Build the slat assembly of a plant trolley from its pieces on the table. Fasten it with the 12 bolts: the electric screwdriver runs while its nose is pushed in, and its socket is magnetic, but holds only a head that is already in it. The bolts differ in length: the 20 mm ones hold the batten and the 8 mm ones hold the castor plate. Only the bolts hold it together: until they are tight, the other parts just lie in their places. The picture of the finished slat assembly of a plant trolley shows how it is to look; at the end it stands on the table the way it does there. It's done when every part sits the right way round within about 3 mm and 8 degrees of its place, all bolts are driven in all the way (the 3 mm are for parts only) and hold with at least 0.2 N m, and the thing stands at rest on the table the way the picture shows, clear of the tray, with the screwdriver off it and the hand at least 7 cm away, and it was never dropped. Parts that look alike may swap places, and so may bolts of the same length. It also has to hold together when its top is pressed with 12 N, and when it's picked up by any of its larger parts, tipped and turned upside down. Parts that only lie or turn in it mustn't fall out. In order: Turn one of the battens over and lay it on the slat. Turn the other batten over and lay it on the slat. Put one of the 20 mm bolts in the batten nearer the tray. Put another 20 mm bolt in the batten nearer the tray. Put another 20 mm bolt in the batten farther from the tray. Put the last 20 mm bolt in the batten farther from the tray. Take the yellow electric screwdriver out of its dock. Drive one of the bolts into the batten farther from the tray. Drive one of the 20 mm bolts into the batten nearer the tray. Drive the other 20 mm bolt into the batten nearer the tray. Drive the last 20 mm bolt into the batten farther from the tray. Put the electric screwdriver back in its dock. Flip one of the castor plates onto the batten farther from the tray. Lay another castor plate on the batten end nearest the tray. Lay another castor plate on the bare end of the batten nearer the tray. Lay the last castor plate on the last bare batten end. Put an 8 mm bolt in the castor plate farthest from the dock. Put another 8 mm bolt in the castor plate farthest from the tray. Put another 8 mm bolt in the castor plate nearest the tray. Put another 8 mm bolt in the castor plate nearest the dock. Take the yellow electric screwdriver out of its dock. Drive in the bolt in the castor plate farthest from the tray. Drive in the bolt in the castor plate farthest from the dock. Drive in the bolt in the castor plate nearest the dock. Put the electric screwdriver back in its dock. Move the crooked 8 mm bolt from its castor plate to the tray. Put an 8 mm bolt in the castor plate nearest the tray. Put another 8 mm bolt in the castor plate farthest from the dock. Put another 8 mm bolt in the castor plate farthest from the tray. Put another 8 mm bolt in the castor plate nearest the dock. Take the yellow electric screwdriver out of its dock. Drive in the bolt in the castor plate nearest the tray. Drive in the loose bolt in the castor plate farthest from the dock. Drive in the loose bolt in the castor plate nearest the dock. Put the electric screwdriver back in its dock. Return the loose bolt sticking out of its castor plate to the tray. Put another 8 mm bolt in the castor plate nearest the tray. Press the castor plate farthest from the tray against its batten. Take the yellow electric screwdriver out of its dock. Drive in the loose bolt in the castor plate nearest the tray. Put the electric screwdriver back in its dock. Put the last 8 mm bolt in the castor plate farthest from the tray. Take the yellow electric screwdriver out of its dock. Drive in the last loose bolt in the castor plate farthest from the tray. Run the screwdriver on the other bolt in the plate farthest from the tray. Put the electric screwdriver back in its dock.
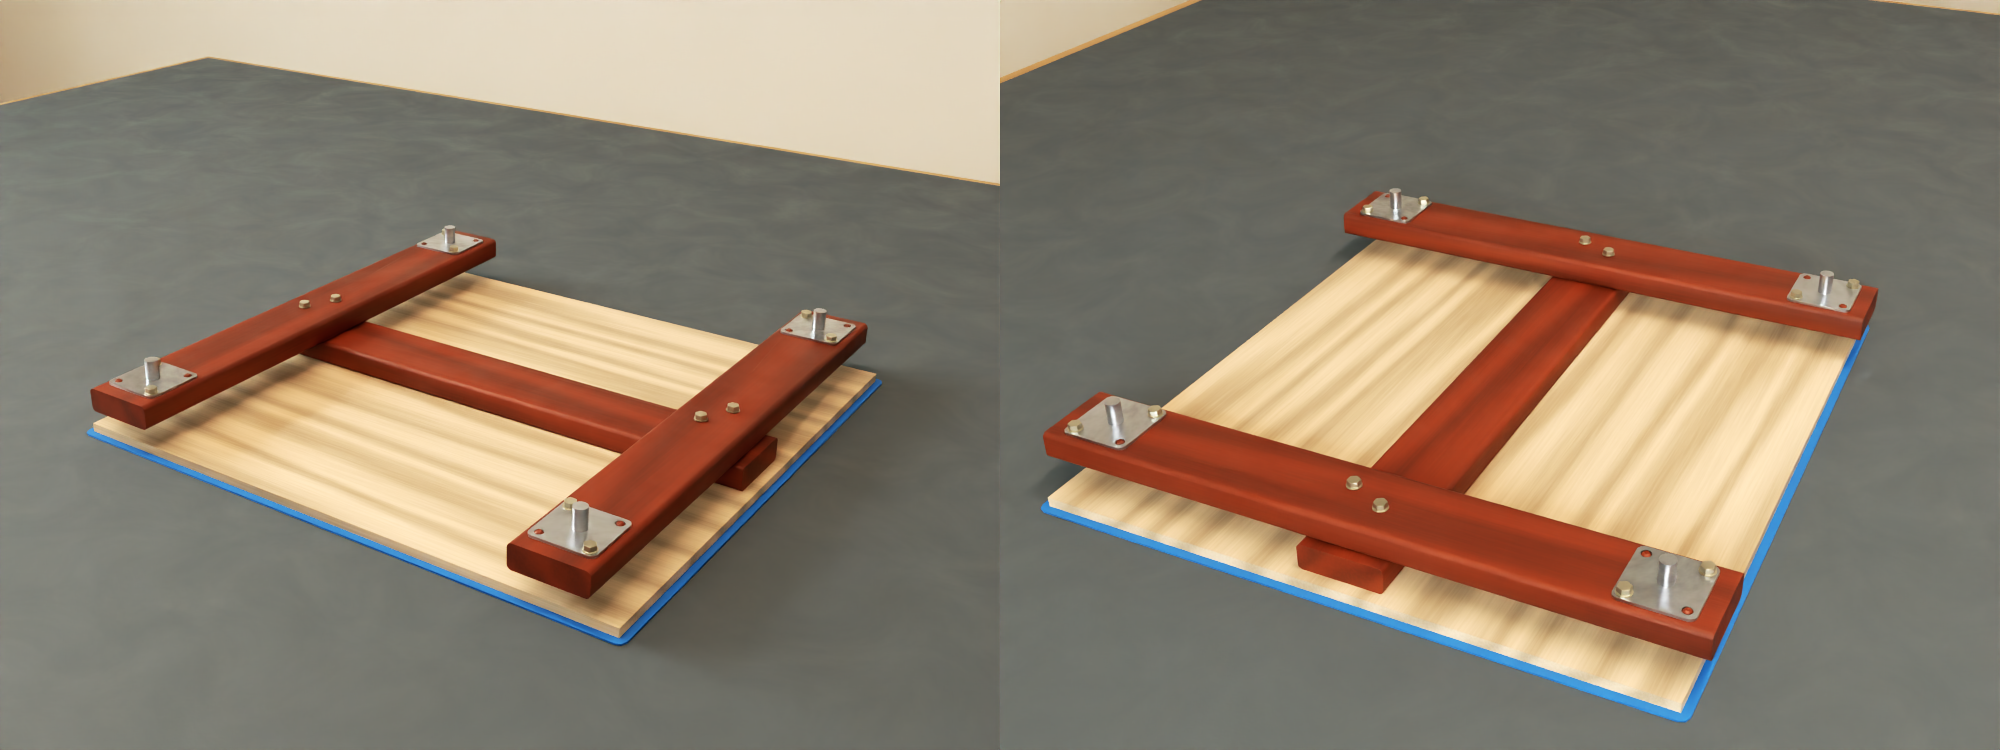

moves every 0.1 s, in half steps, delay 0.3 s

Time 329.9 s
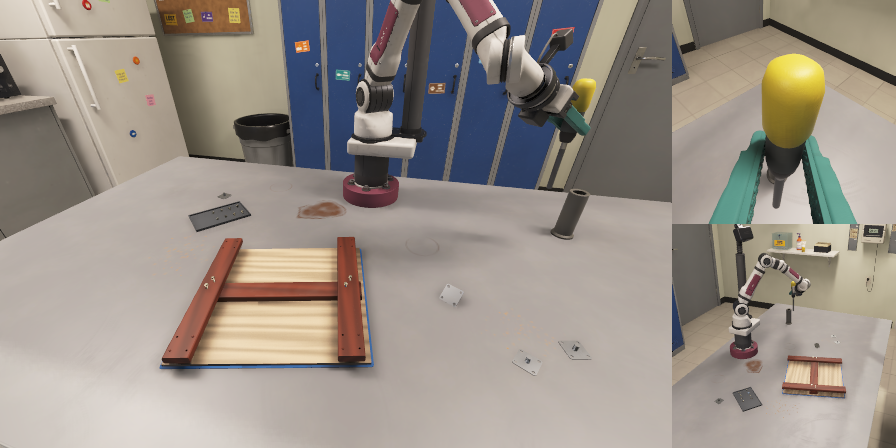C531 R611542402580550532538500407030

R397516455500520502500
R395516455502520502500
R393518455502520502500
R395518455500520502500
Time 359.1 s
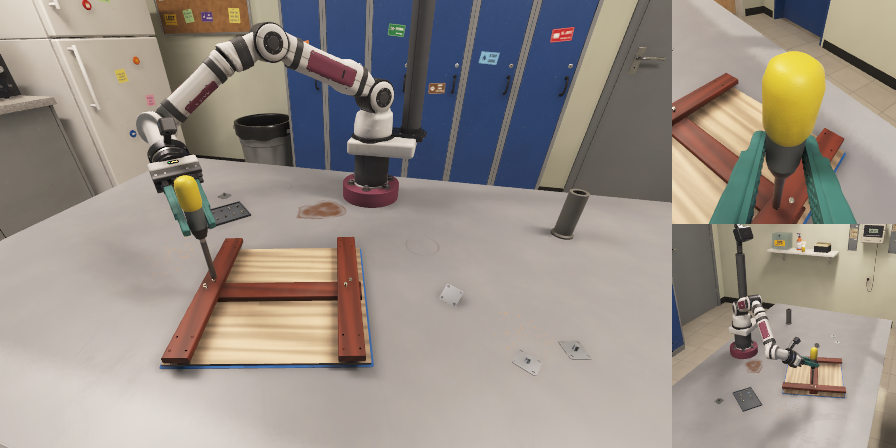C531 R442569360548549427416501445029

hold
hold
hold
hold
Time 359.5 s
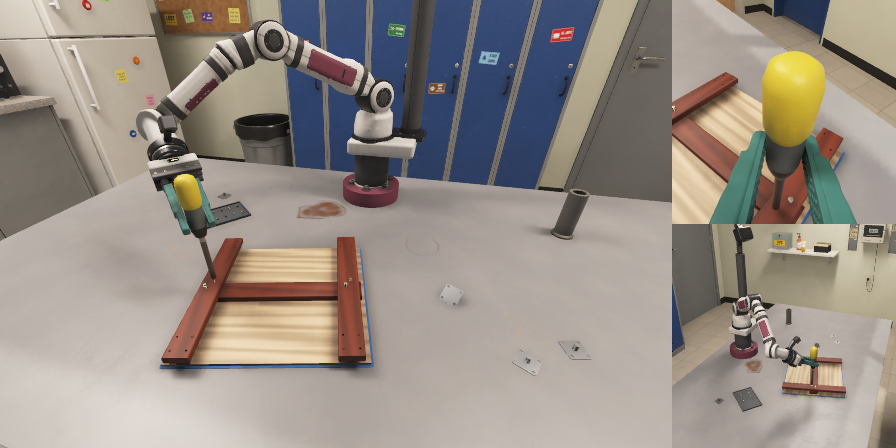C531 R442568361548550428416501445029

R500506498
R500508498
R500510498
R500510498
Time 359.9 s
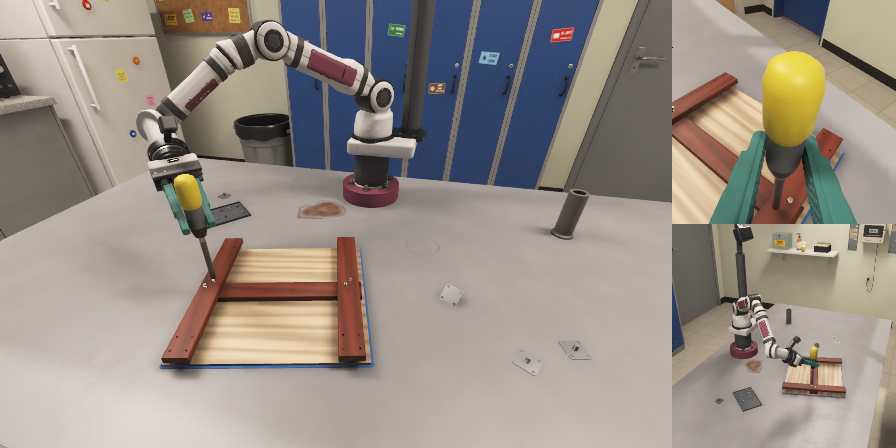C531 R442568360548550428416501445030

R498508498
R498506498
R498506498
R500506498
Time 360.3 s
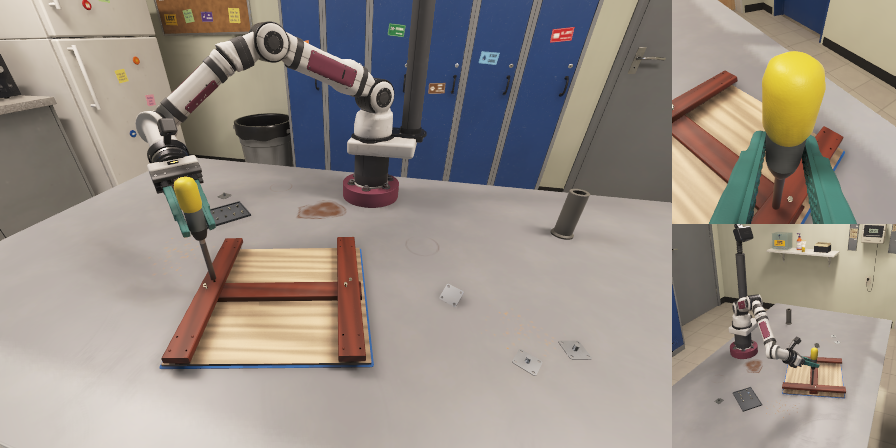C531 R442569360548550428416502445029

R502506502
R504506504
R506506504
R506506502
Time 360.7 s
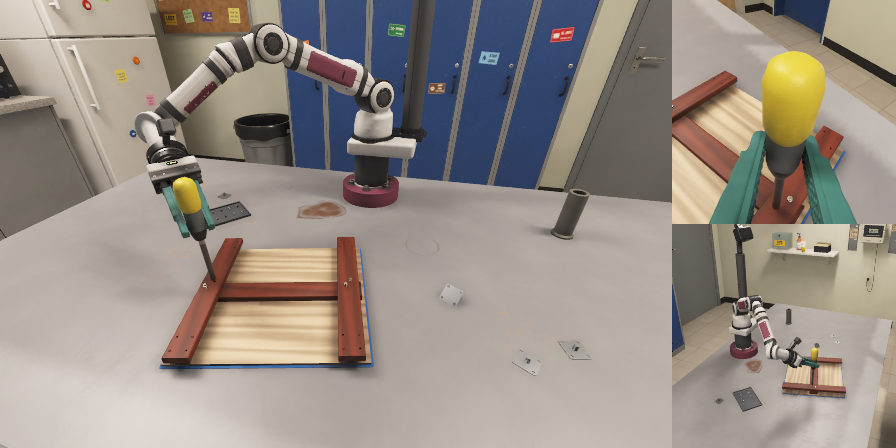C531 R442569360548550428416502445029

hold
R502506500
R500506500
hold
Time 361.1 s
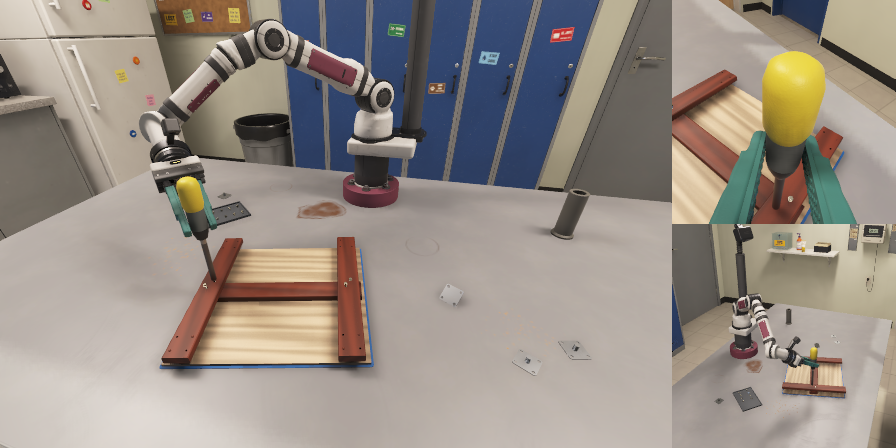C531 R442569360547550427416500445029

R500506500
hold
R500508500
hold
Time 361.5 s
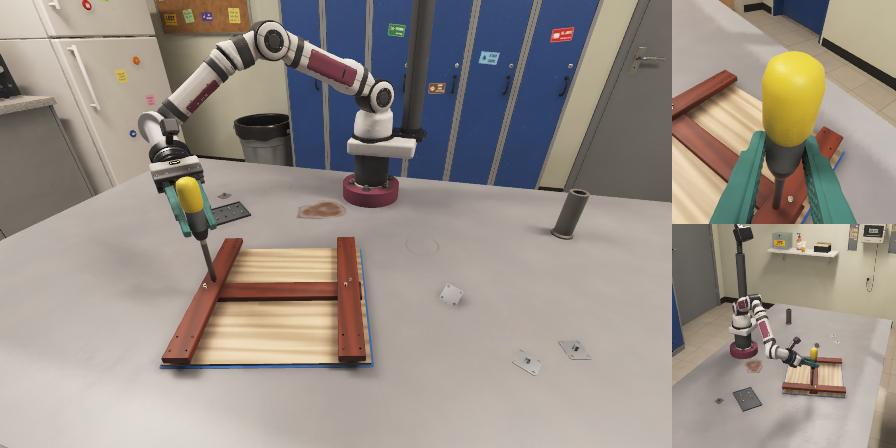C531 R442570360548550428416500445029

R502508498
hold
hold
R500504500
